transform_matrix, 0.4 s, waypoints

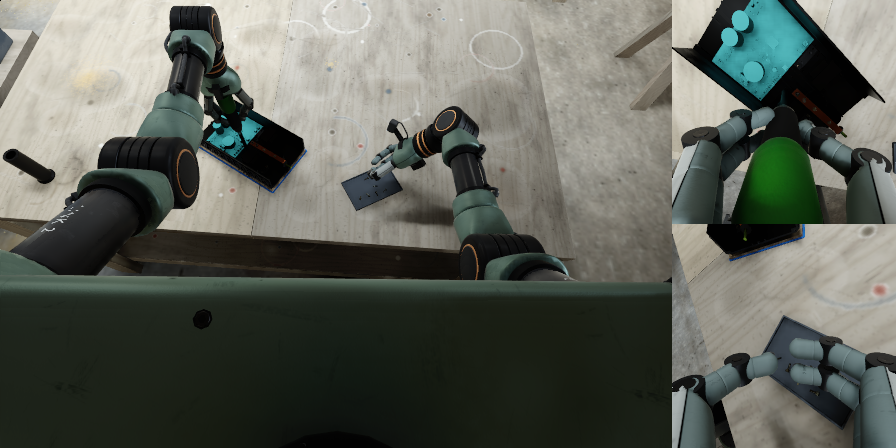R 546 -89 97, 5 64 -77, 82 -47 -33, 9, tips 0 -13 129, 12 12 131, -12 13 131. L 643 260 176, 0 2 -100, 11 -99 -2, 20, tips 0 19 145, 12 -16 146, -12 -19 146. Base. Camera 112 1 830, 36 0 -93, 1 -100 0
right matrix: 0.570 0.820 0.050 0.546 0.616 -0.466 0.635 -0.089 0.544 -0.331 -0.771 0.097; gripper: 0.009; thumb: 0.000 -0.013 0.129; index: 0.012 0.012 0.131; middle: -0.012 0.013 0.131
left matrix: 0.994 0.106 -0.002 0.643 0.106 -0.994 0.017 0.260 0.000 -0.017 -1.000 0.176; gripper: 0.020; thumb: 0.000 0.019 0.145; index: 0.012 -0.016 0.146; middle: -0.012 -0.019 0.146
base: 0.000 0.000 0.000

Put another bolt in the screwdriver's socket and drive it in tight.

right matrix: 0.569 0.821 0.050 0.546 0.616 -0.466 0.636 -0.089 0.545 -0.331 -0.770 0.097; thumb: 0.000 -0.014 0.129; middle: -0.012 0.012 0.130
left matrix: 0.994 0.106 -0.001 0.643 0.106 -0.994 0.017 0.259 0.001 -0.017 -1.000 0.174; gripper: 0.005; thumb: 0.000 -0.011 0.130; index: 0.012 0.009 0.133; middle: -0.012 0.009 0.132
